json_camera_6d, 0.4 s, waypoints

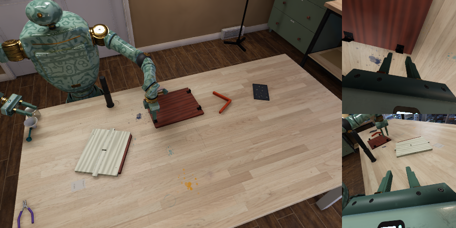R -728 -16 1192, 92 32 21, -11 74 -66, 38. L -101 4 1285, 0 67 74, 37 69 -62, 36. Base. Camera 1030, -1 -67 -74
{"right": {"position": [-0.728, -0.016, 1.192], "rotation": [0.366, -0.590, -0.719, -0.105, 0.742, -0.662], "gripper": 0.038}, "left": {"position": [-0.101, 0.004, 1.285], "rotation": [0.930, -0.274, 0.245, 0.367, 0.692, -0.622], "gripper": 0.036}, "base": [0.000, 0.000, 0.000]}

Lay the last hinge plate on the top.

{"right": {"position": [-0.728, -0.016, 1.192], "rotation": [0.366, -0.590, -0.720, -0.107, 0.742, -0.662], "gripper": 0.038}, "left": {"position": [-0.100, 0.034, 1.316], "rotation": [0.932, -0.324, 0.163, 0.351, 0.695, -0.627], "gripper": 0.036}, "base": [0.000, 0.000, 0.000]}
